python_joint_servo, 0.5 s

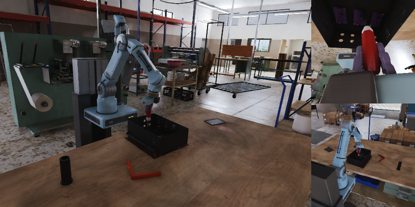R joints -2 29 1 105 -22 69 -28, 510 17 188, -20 -5 -98, 25 -97 0, 27. Torso joints 481. Base. Camera 1338 -778 559, -67 69 -28, 70 71 4
arm.servo_j([-0.038, 0.499, 0.022, 1.829, -0.383, 1.198, -0.494])
arm.gripper.move(0.027)
torso.move(0.481)
base.move(0.000, 0.000, 0.000)

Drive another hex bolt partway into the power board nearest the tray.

arm.servo_j([-0.041, 0.458, 0.021, 1.806, -0.408, 1.277, -0.520])
arm.gripper.move(0.000)
